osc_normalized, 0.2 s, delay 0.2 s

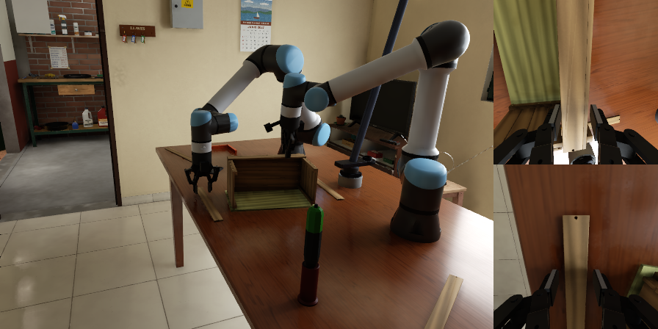R 636 -88 35, -1 0 -100, -100 3 1, 46. L 316 -9 181, -5 -19 -98, -20 -96 19, 39. Camera 963 1176 561, -36 -88 -31, -93 37 2

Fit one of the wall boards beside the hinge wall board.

[0.002, -0.001, -0.021, 0.000, 0.000, 0.000, -0.07, 0.000, 0.000, 0.000, 0.000, 0.000, 0.000, 0.09]
